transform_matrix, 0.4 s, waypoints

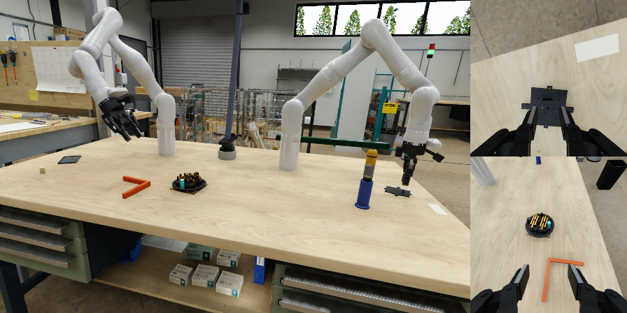R 469 -236 202, 0 62 -79, 100 1 0, 58. L 205 789 65, 0 0 -100, 96 -27 0, 34. Camera 1278 377 410, -93 -24 -29, -26 96 3
right matrix: -0.004 1.000 -0.005 0.469 0.787 0.006 0.617 -0.236 0.617 -0.001 -0.787 0.202; gripper: 0.058
left matrix: 0.267 0.964 0.004 0.205 0.964 -0.267 -0.001 0.789 0.000 0.004 -1.000 0.065; gripper: 0.034

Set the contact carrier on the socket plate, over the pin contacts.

left matrix: 0.265 0.964 0.000 0.205 0.964 -0.265 0.004 0.792 0.004 -0.001 -1.000 0.033
